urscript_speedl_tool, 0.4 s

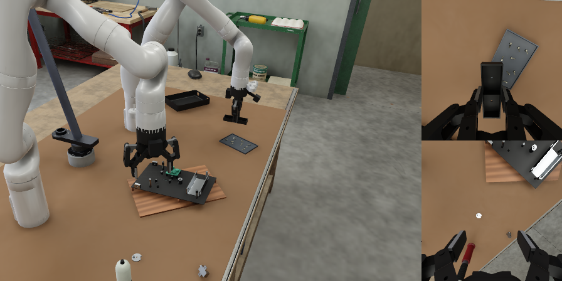R -126 578 797, 0 100 0, 93 0 36, 85. L 155 715 1430, 0 100 0, -28 0 -96, 32. Camera 829, 3 51 86, 100 -6 0

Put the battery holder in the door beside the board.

speedl(in_tool([0.000, 0.000, 0.000, 0.00, 0.00, 0.00]), a=5) # right
rq_move(0) # right
speedl(in_tool([-0.081, 0.208, -0.014, 0.00, 0.00, 0.74]), a=5) # left
rq_move(255) # left
